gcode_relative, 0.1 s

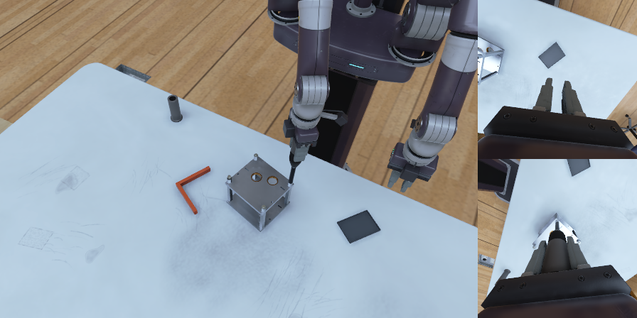R 441 30 1063, 1 -2 -100, 78 62 0, 38. L 402 295 1049, 0 0 -100, -7 100 0, 22. Base. Camera 1037 190 1863, -50 -29 -81, -49 87 0

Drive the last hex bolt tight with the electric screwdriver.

T1 G91 G1 X0.0 Y0.0 Z0.0 A0.0 B0.0 C0.0 S0.0
